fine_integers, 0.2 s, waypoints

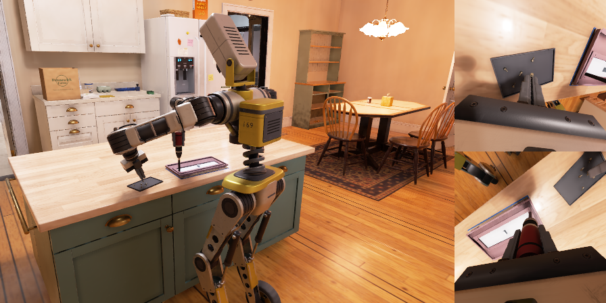R 438 -14 174, 0 0 -100, 50 87 0, 35. L 469 197 49, 2 -40 -91, -24 -89 39, 2. Base. Camera -730 1027 620, 60 -74 -30, -77 -63 2
43785,-1419,17394,-8115,-30315,-14,3474,46867,19704,4902,27094,-3296,1038,176,0,0,0

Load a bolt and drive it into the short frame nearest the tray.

43787,-1421,17356,-8114,-30309,-15,0,46844,19379,5087,25700,-8449,2216,48,-1,0,-3
